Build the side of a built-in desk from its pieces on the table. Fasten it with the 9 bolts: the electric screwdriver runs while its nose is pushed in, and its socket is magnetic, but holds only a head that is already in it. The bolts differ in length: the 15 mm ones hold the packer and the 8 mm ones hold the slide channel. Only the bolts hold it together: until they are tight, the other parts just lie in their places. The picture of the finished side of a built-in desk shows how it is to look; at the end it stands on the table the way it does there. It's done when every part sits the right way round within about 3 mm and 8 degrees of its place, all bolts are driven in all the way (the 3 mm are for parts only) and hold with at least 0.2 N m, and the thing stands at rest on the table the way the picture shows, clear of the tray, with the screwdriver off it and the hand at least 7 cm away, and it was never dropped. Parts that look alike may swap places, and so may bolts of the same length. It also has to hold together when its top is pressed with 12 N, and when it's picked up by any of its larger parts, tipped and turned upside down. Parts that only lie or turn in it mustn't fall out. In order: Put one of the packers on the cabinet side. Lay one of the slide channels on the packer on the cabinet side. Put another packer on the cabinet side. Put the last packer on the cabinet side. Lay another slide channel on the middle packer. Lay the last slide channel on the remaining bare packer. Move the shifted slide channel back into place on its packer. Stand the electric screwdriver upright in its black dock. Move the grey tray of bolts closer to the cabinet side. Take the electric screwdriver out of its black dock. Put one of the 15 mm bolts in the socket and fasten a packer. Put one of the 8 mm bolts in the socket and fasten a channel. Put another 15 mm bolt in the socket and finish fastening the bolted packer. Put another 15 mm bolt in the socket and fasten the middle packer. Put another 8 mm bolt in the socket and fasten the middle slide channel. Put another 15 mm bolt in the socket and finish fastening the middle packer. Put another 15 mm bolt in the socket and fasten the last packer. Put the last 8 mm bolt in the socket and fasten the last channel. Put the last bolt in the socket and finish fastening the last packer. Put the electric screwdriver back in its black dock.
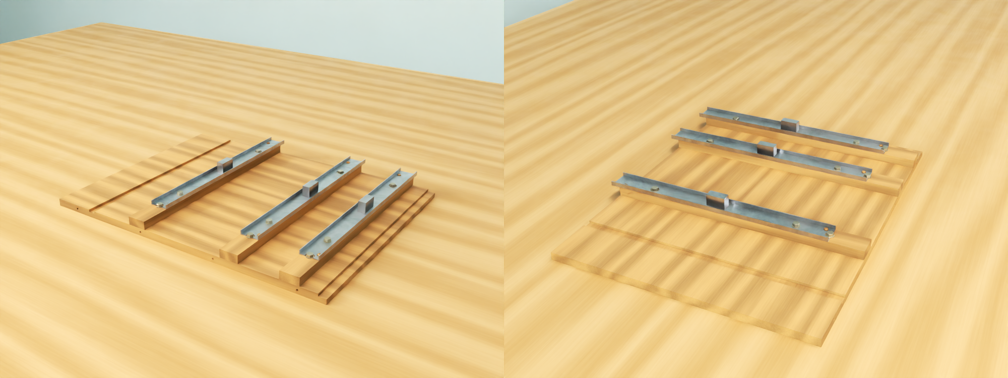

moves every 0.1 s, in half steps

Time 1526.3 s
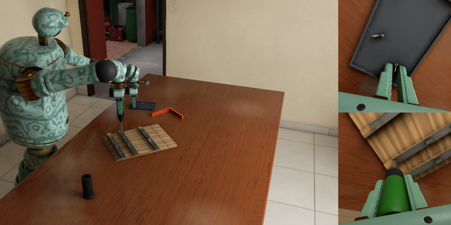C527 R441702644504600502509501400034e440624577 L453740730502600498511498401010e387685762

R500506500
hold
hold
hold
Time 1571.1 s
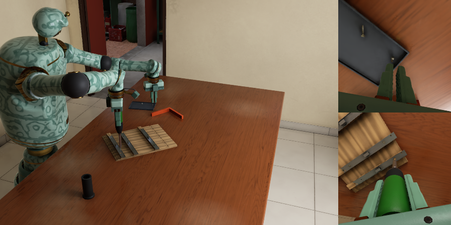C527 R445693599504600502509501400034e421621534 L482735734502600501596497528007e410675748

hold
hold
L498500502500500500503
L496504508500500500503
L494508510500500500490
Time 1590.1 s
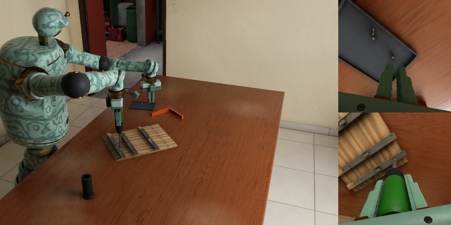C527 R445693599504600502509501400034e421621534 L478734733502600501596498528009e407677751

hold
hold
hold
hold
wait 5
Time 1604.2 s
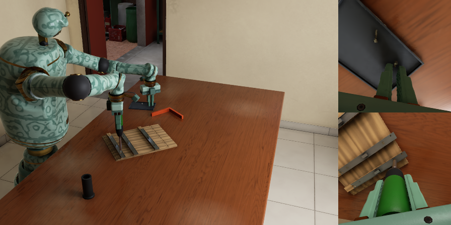C527 R445697599504600502509501400034e422623534 L477740734502600502593498536009e406679750

R498502500 L498504500
R498502500 L498504500
R500500498 L498502500
R504498498
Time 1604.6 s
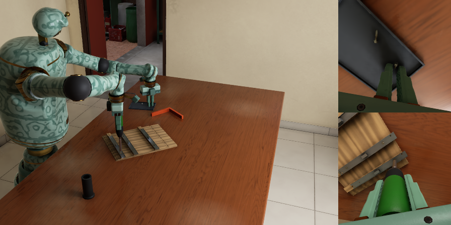C527 R445698599504600502509502400034e422624534 L477740734502600502593498537009e406680750

R502498502 L498502500
R498498504
R494498502
R494498500
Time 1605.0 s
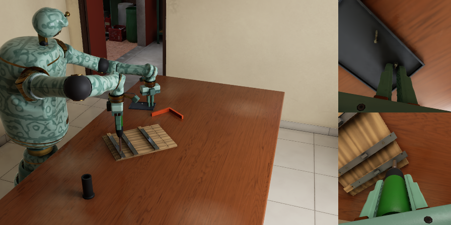C527 R445698599504600502509501400034e422624535 L477740734502600502593498537009e406680750

R496498496
R500498496
R504498498
R504498500
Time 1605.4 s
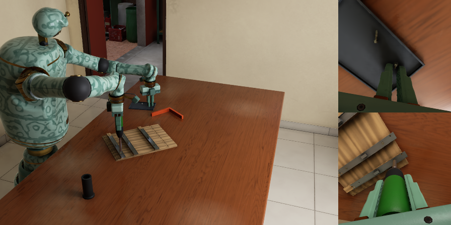C527 R445698598504600502509502400034e422624534 L477740734502600502593498537009e406680750

R500500502
R498502502
R498504502
R498502500
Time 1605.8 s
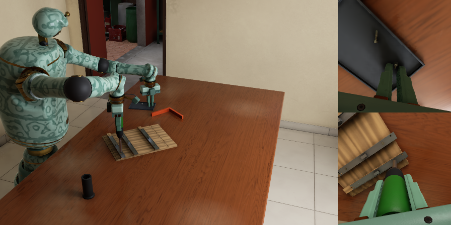C527 R445699599504600502509502400034e422625534 L477740734502600502593498537009e406680750

R498500500
hold
hold
hold
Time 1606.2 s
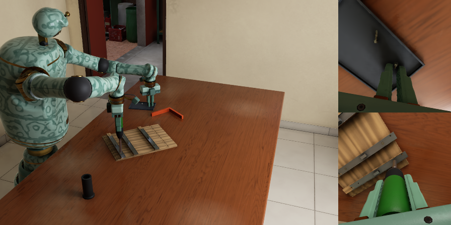C527 R445700599504600502509502400034e422625534 L477740734502600502593498537009e406680750

hold
hold
hold
hold
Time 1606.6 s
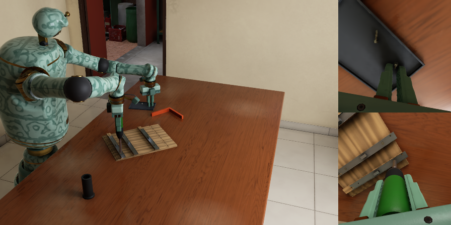C527 R445700599504600502509501400034e422625534 L477740734502600502593498537009e406680750

hold
hold
R500500500
hold
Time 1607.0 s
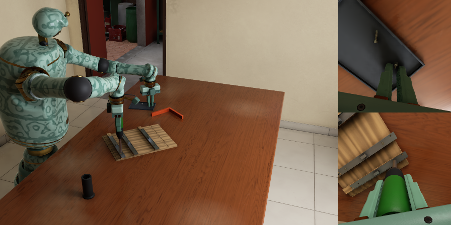C527 R445700599504600502509502400034e423625534 L477740734502600502593498537009e406680750

R498500500
R498502500
hold
hold
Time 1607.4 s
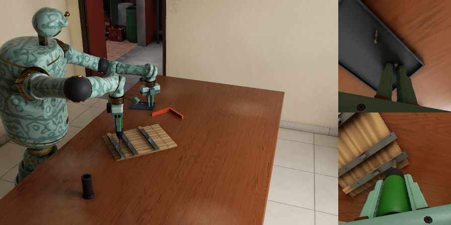C527 R445700599504600502509502400034e423625534 L477740734502600502593498537008e406680750

hold
hold
hold
hold
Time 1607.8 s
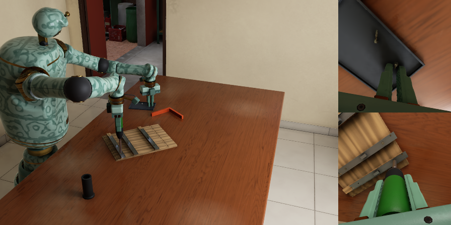C527 R445700599504600502509502400034e423625534 L477740734502600502593498537008e406680750

hold
hold
hold
hold
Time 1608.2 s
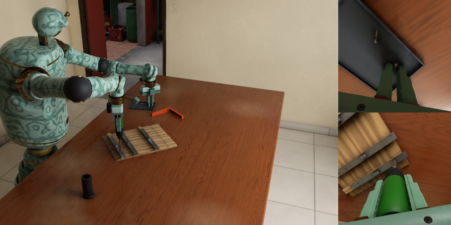C527 R445700599504600502509502400034e423625534 L477740734502600502593498537008e406680750

hold
hold
hold
hold
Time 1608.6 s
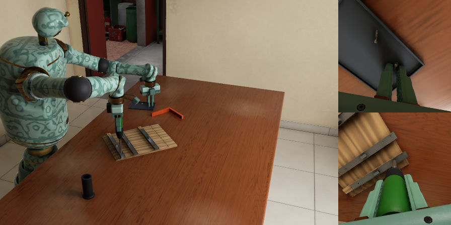C527 R445700599504600502509502400034e423625534 L477740734502600502593498537008e406680750

hold
hold
hold
hold
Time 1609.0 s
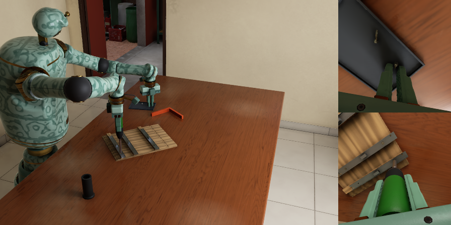C527 R445700599504600502509502400034e423625534 L477740734502600502593498537008e406680750

hold
hold
hold
hold
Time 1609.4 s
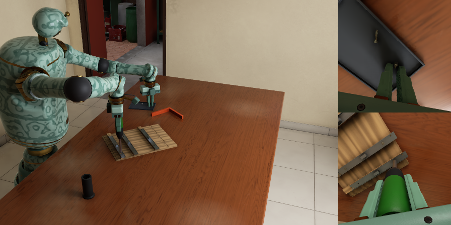C527 R445700599504600502509502400034e423625534 L477740734502600502593498537008e406680750

hold
hold
hold
hold
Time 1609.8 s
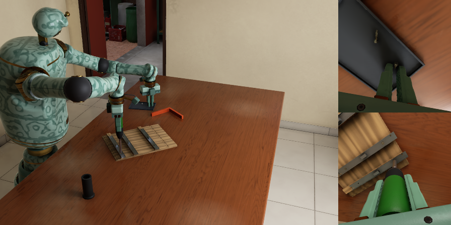C527 R445700599504600502509502400034e423625534 L477740734502600502593498537008e406680750

hold
hold
hold
hold
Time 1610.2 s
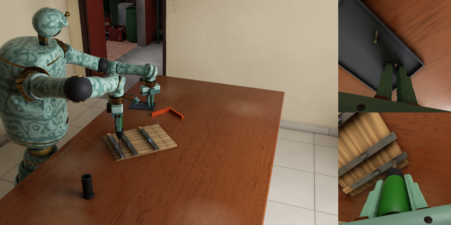C527 R445700599504600502509502400034e423625534 L477740734502600502593498537008e406680750

hold
hold
hold
hold
